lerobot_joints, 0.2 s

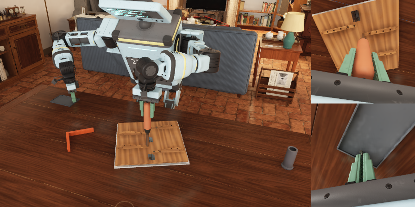R joints 84 84 -73 128 -102 77 93, 350 -377 19, -4 4 -100, -74 -67 0, 4. L joints 128 31 -91 76 -84 94 45, 607 199 196, 0 0 -100, 0 -100 0, 32. Torso joints 362. Base. Camera 1484 552 784, -82 -29 -50, -34 94 1
{"right_j1.pos": 83.9, "right_j2.pos": 83.7, "right_j3.pos": -73.3, "right_j4.pos": 128.2, "right_j5.pos": -102.0, "right_j6.pos": 77.2, "right_j7.pos": 92.8, "right_grip.pos": 3, "left_j1.pos": 128.4, "left_j2.pos": 30.7, "left_j3.pos": -91.2, "left_j4.pos": 75.8, "left_j5.pos": -83.9, "left_j6.pos": 94.4, "left_j7.pos": 45.3, "left_grip.pos": 29, "t1.pos": 362.3, "forward.pos": 0.0, "left.pos": 0.0, "turn_left.pos": 0.0}

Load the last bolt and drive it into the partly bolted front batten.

{"right_j1.pos": 83.7, "right_j2.pos": 84.4, "right_j3.pos": -73.3, "right_j4.pos": 127.6, "right_j5.pos": -101.7, "right_j6.pos": 76.8, "right_j7.pos": 91.7, "right_grip.pos": 6, "left_j1.pos": 128.0, "left_j2.pos": 30.7, "left_j3.pos": -91.4, "left_j4.pos": 75.7, "left_j5.pos": -84.1, "left_j6.pos": 94.0, "left_j7.pos": 45.2, "left_grip.pos": 0, "t1.pos": 362.1, "forward.pos": 0.0, "left.pos": 0.1, "turn_left.pos": 0.0}
